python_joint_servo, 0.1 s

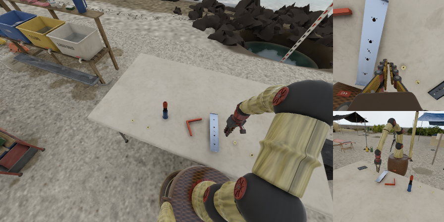R joints 20 6 48 96 -9 33 -29, 454 -175 96, -8 -6 -100, 29 -96 3, 6. Torso joints 222. Base. Camera 45 201 939, 52 8 -85, 16 -99 0
arm.servo_j([0.343, 0.104, 0.842, 1.676, -0.151, 0.580, -0.514])
arm.gripper.move(0.006)
torso.move(0.222)
base.move(0.000, 0.000, 0.000)

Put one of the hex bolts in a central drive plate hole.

arm.servo_j([0.284, 0.062, 0.859, 1.723, -0.079, 0.518, -0.513])
arm.gripper.move(0.000)
